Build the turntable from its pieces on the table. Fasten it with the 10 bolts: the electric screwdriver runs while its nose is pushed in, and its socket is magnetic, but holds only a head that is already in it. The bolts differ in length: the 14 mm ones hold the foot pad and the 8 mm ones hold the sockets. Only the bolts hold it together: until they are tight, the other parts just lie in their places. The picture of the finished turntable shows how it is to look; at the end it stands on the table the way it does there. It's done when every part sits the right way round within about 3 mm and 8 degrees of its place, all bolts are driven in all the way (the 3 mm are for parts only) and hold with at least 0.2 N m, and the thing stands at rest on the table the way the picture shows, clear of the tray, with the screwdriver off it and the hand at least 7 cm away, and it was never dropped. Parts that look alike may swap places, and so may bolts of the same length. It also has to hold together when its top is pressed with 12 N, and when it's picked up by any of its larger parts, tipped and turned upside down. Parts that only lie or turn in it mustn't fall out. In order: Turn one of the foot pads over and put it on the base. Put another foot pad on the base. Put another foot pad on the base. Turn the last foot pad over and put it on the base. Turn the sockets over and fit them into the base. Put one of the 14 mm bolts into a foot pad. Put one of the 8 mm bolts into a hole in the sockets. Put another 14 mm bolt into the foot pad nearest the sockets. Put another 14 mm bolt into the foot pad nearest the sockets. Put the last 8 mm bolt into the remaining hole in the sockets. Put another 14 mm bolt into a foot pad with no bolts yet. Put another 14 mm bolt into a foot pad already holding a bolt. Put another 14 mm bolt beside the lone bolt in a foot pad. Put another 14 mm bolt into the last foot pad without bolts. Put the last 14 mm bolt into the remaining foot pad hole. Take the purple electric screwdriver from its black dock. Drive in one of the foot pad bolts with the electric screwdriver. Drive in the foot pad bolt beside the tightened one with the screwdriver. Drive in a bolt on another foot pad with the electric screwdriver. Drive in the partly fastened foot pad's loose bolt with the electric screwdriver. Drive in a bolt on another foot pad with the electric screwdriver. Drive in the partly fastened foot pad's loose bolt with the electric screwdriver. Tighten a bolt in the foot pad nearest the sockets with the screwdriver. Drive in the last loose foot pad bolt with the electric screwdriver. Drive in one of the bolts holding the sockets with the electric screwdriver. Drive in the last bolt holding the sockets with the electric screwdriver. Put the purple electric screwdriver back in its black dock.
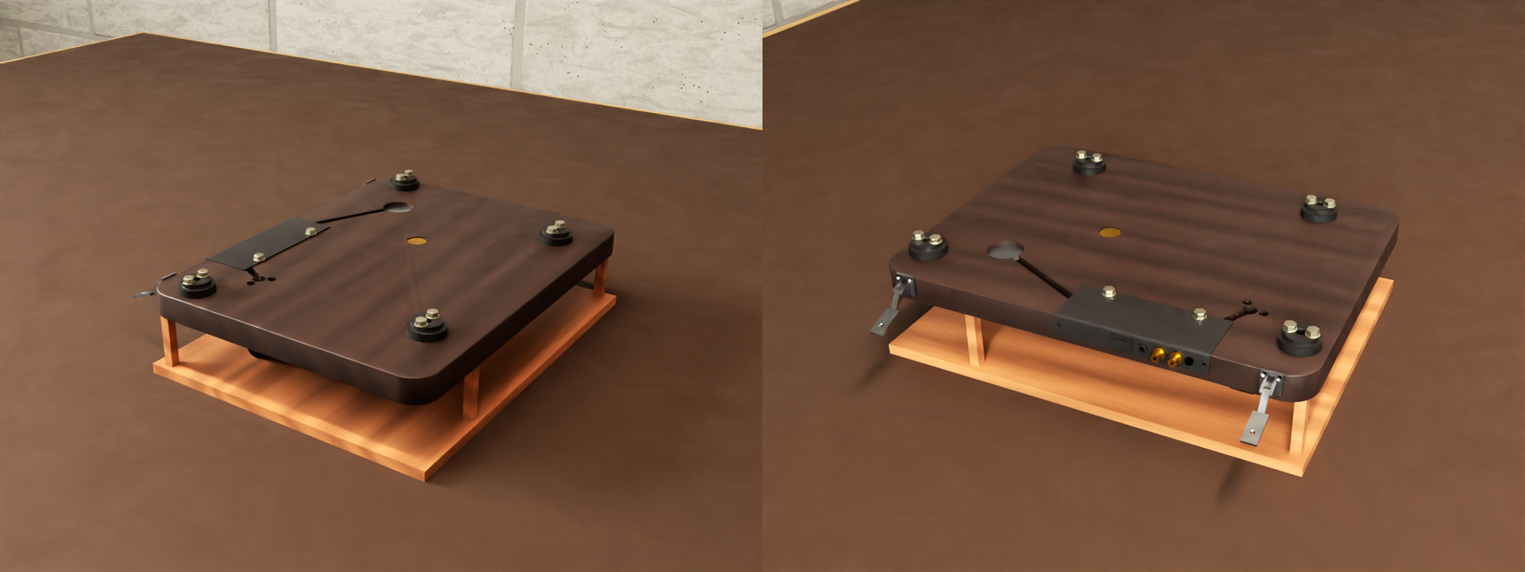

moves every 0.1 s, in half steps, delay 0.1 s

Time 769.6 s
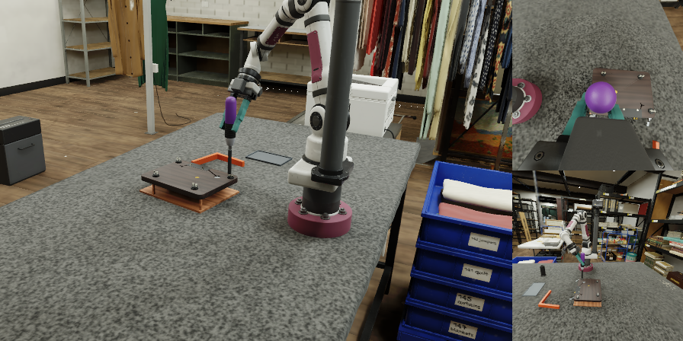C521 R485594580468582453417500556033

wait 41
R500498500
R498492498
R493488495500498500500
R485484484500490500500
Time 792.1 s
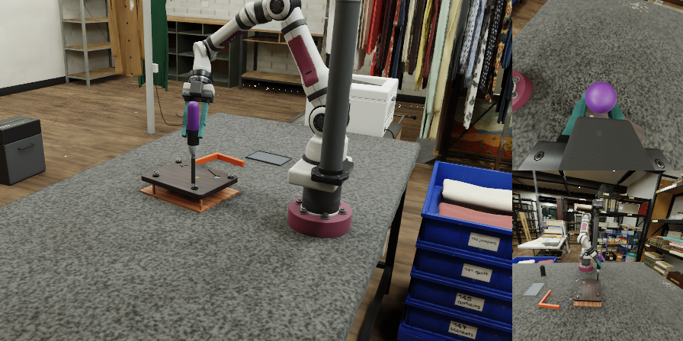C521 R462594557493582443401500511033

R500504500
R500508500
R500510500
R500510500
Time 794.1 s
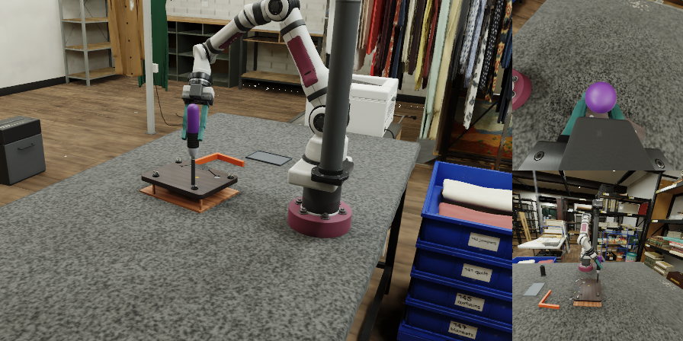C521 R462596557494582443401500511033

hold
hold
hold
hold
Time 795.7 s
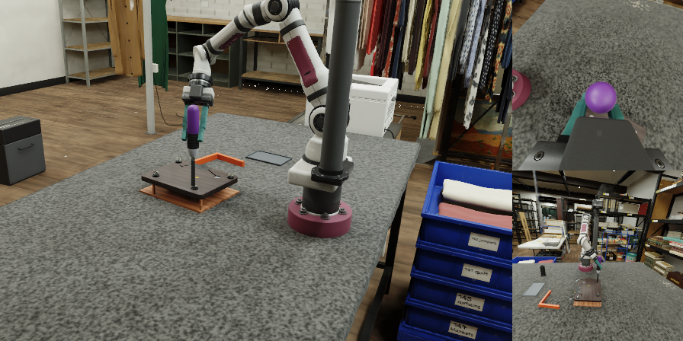C521 R462596557494582443401500511033

hold
hold
hold
hold
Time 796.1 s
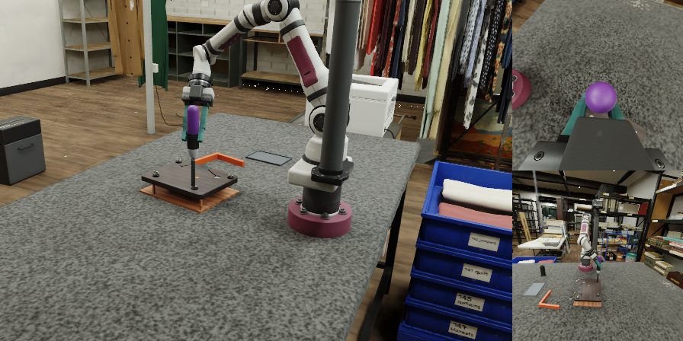C521 R462596557494582443401500511033

R500506500
hold
hold
hold
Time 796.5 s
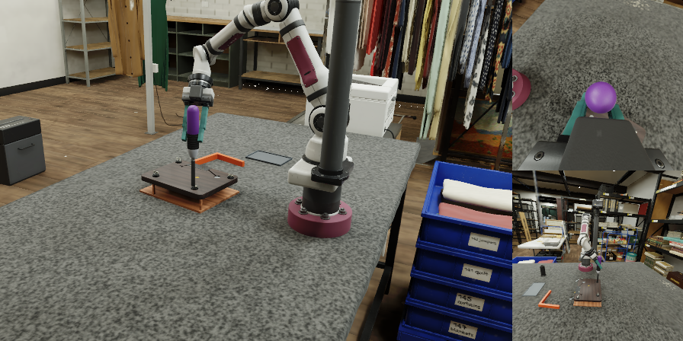C521 R462597557494582443401500511033

hold
hold
hold
hold
hold
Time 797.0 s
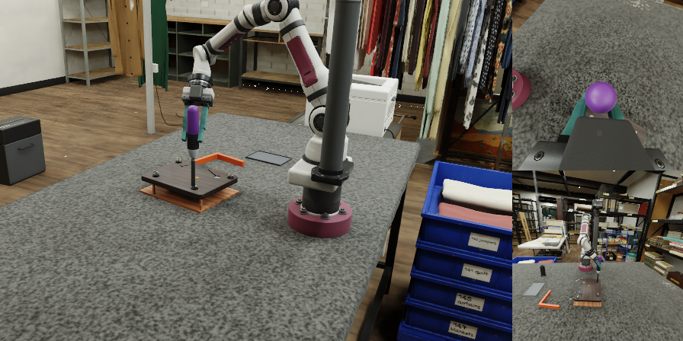C521 R462597557494582443401500511033

R502502500500498500500
R502498500500496500500
R500494500500494500500
R500490498
R500490498
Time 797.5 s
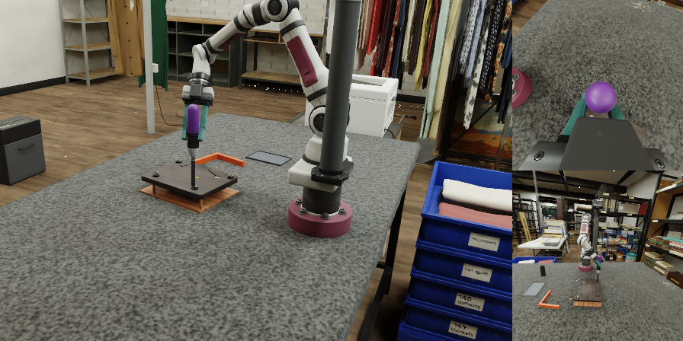C521 R462596557495582442400500508033

R500488500
R500492502
hold
hold
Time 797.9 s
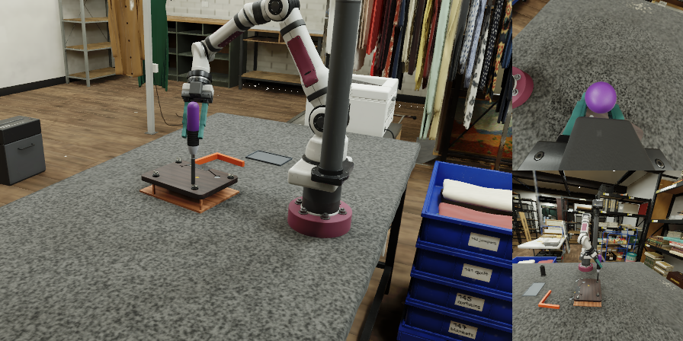C521 R462594557495582442400500508033

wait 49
R498496500
R496490503
R487484508500502500500
R473482519500506498500
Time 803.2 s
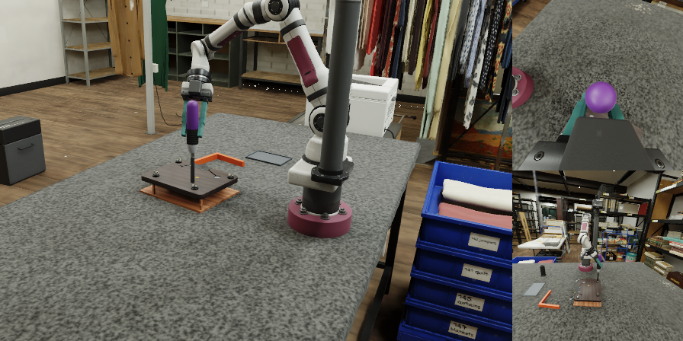C521 R461592557495582443400500508033

R454482532500512498500
R434482545500518498500
R420486554500522500500
R412494557500524502500
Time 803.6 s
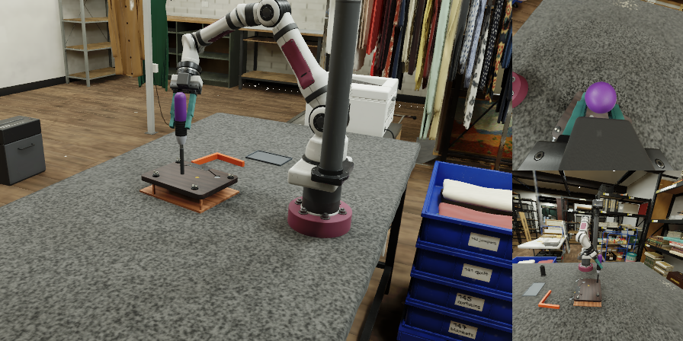C521 R448589566491582443402502519033

R418498554501522504500
R432500545501520504500
R452500532503514504500
R470502517503508504500
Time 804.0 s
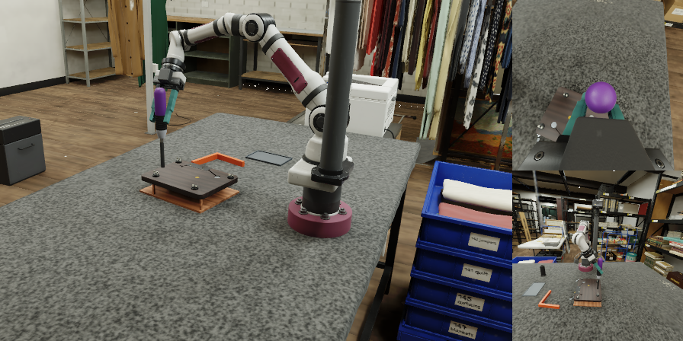C521 R434589575483582445405501531033

R485504508500504502500
R494502503
hold
hold
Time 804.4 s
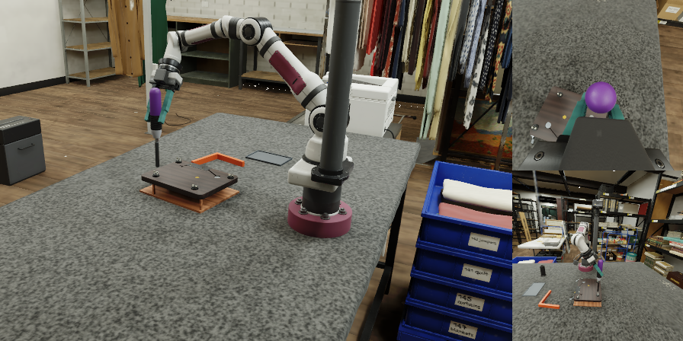C521 R433590576481582446406500533033

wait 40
R500500500
R498504500
R498510500
R498514500
R500512500
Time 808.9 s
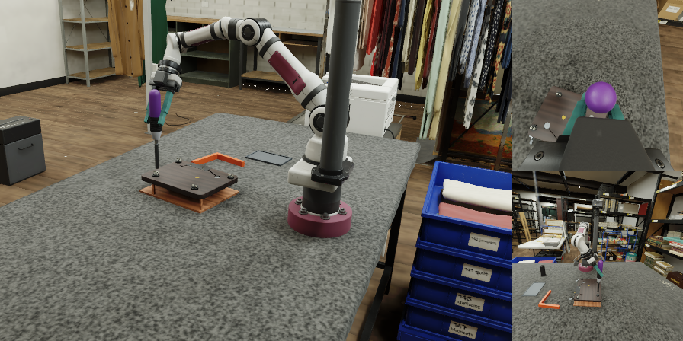C521 R432592576481582446406500533033

R500506500
R500502500
R500502500
R500502500
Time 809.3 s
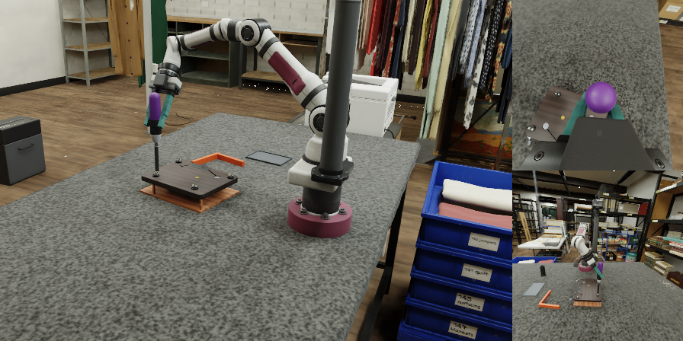C521 R432593576481582446406500533033

R500504500
R500504500
R500504500
hold
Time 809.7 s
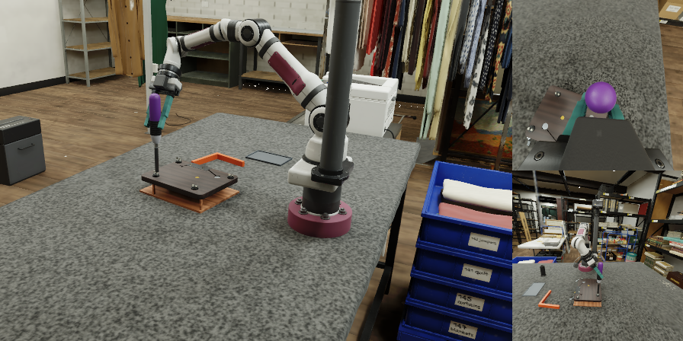C521 R432594576481582446406500533033

R500504500
R500506500
R500508500
R500510500
R500510500
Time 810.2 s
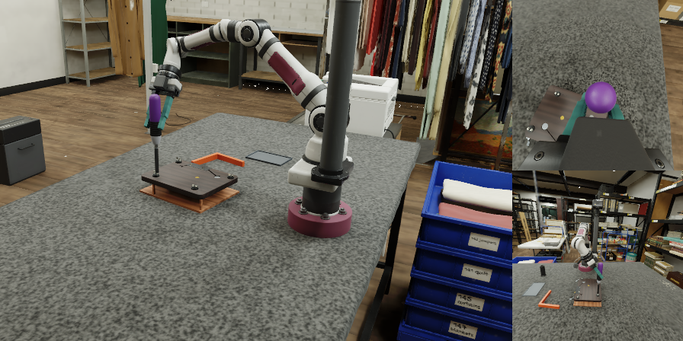C521 R432595576481582446406500533033

R500510500
hold
hold
hold
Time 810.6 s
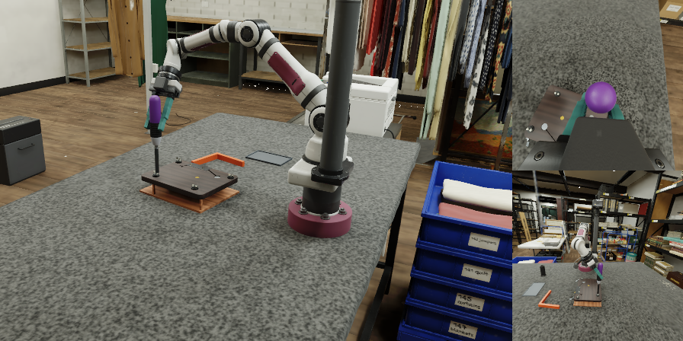C521 R432595576481582446406500533033

hold
R500508500
hold
hold
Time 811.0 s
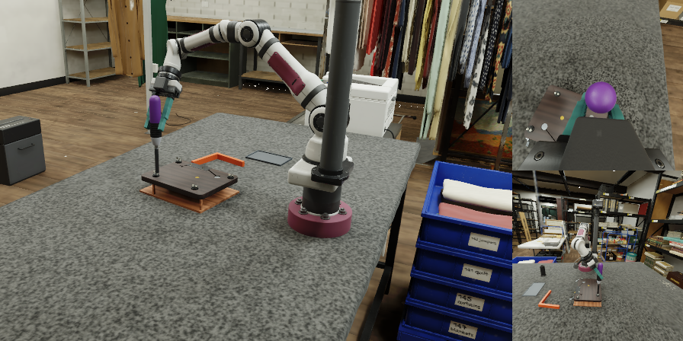C521 R432595576481582446406500533033

hold
hold
hold
R500508500
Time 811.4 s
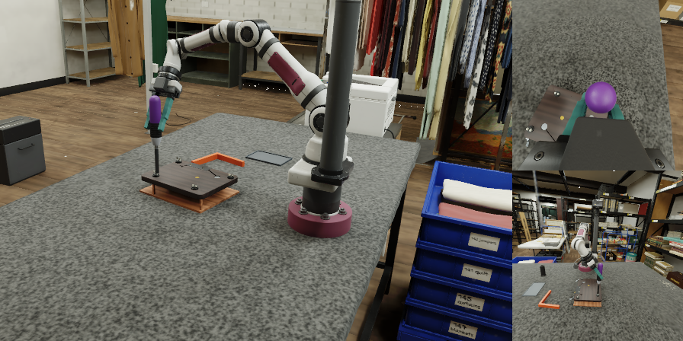C521 R432595576481582446406500533033

hold
hold
hold
hold
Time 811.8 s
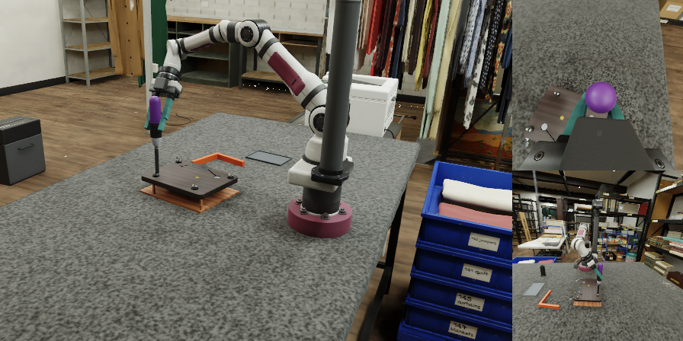C521 R432596576481582446406500533033

R500508500
hold
hold
hold
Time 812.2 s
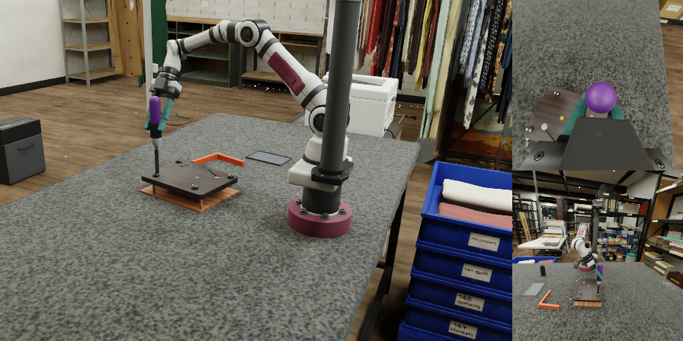C521 R432596576481582446406500533033

hold
R500508500
hold
hold
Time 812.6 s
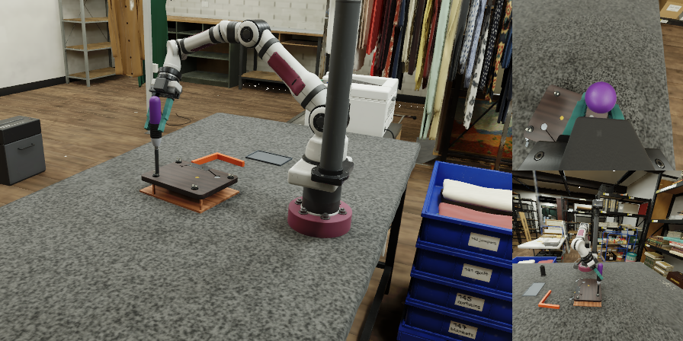C521 R432596576481582445406500533033

hold
hold
R500508500
hold
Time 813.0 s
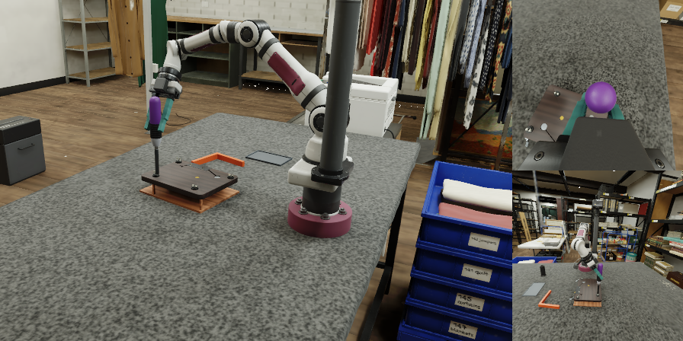C521 R432596576481582445406500533033

hold
hold
R500508500
hold
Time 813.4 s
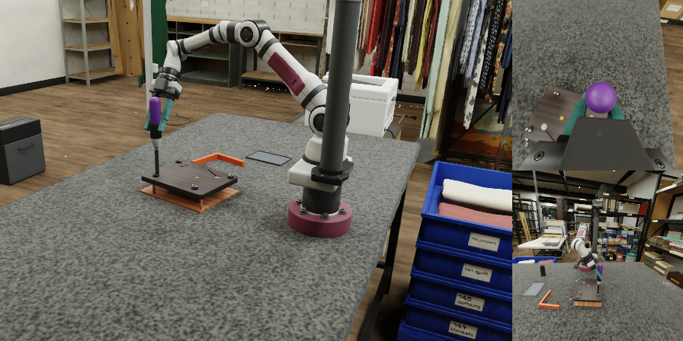C521 R432596576481582445406500533033

hold
hold
hold
hold
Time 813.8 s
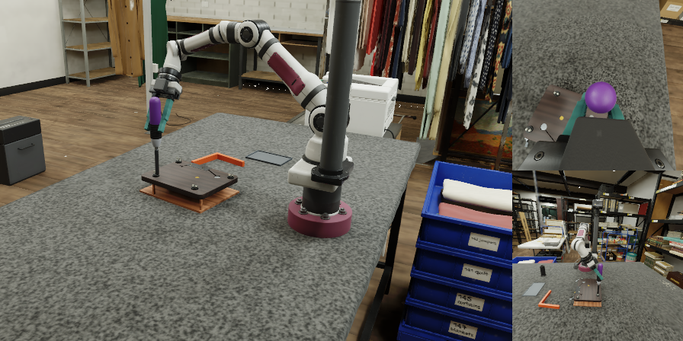C521 R432596576481582445406500533033

hold
R500508500
hold
hold
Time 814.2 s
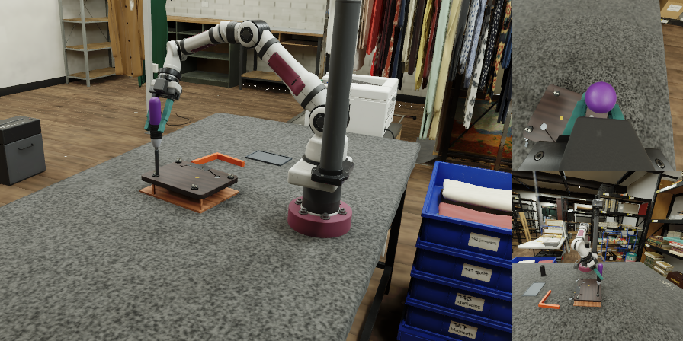C521 R432596576481582445406500533033

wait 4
R500504500
R500502500500498500500
R500500500500496500500
R500496500500496500500
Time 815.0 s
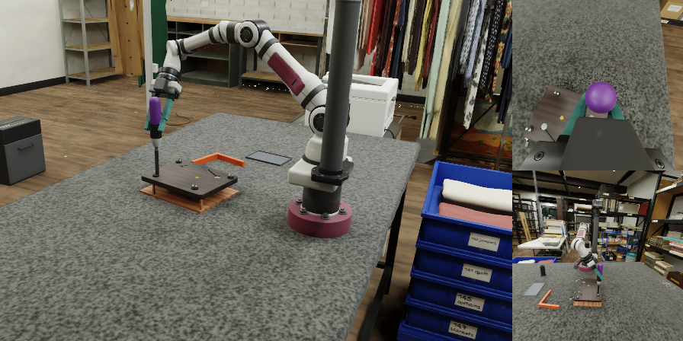C521 R432596576482582445405500532033

R500492500500496502500
R500488500
R500482500
R500486500500500500500
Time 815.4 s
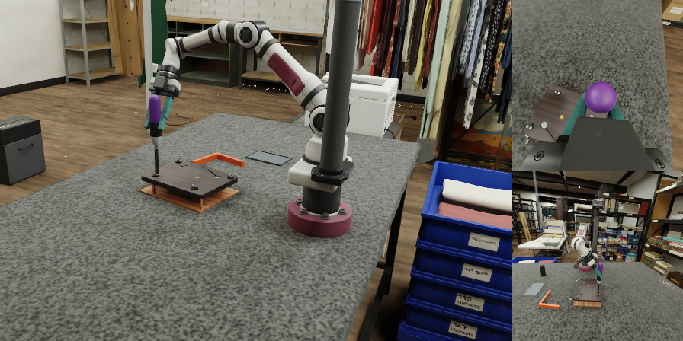C521 R432594576482582445405500530033

R500492500
R500496500
hold
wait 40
R495498505
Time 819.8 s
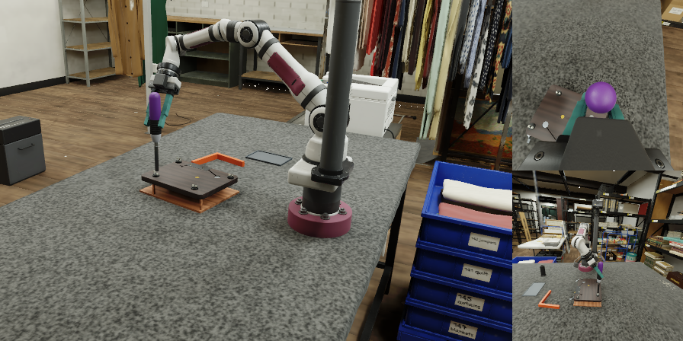C521 R432593576483582445405500530033

R491498508
R489498508
R491498506
R494500503
